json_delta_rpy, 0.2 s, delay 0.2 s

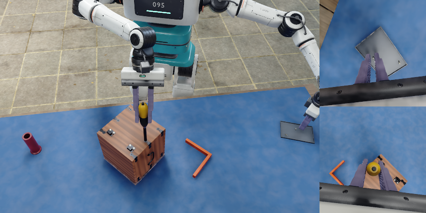R 637 38 356, 46 7 -88, 14 -99 0, 30. L 313 712 31, 0 -1 -100, 84 -54 0, 12. Base. Camera 1166 181 1091, -62 -11 -78, -17 98 1

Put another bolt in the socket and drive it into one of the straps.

{"right": {"position": {"x": 0.2, "y": 0.1, "z": -1.2}, "grip": 0.00}}
